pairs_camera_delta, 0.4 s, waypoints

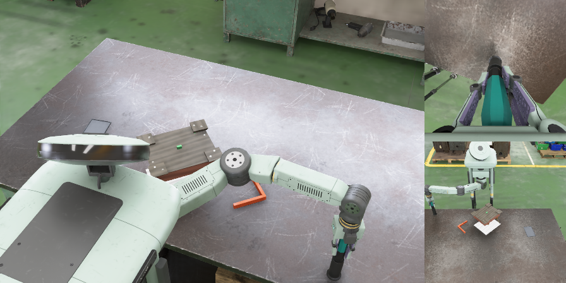R 406 342 1531, 1 72 69, 100 0 -2, 27. Base. Camera 1448, -1 -73 -69

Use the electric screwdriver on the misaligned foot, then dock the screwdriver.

position x=+0 y=-6 z=-5 rotation rx=+0.0 ry=+0.1 rz=+0.0 grip=-27
